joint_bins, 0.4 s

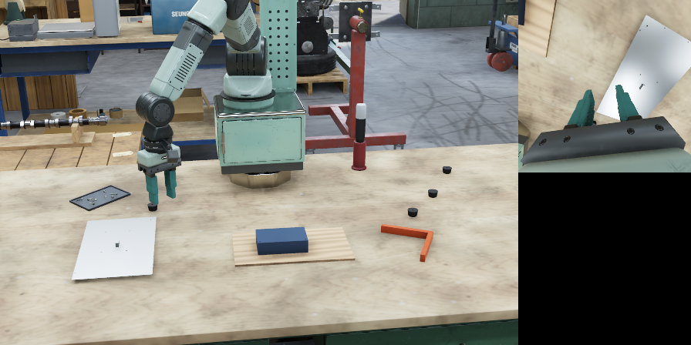R joints 10 48 -29 105 37 37 83, 406 -283 134, 0 1 -100, 56 -83 -1, 40. Camera 2013 -197 838, -92 9 -38, 10 99 -2

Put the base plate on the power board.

155 167 115 77 149 151 180 109
